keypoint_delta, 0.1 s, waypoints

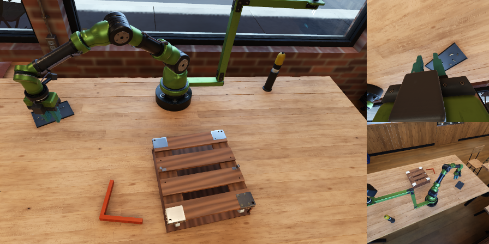R -433 700 615, 1 99 12, -100 1 3, 28. Camera 778, 6 74 67, 100 -8 0

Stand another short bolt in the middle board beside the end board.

R437511522505498508507498524
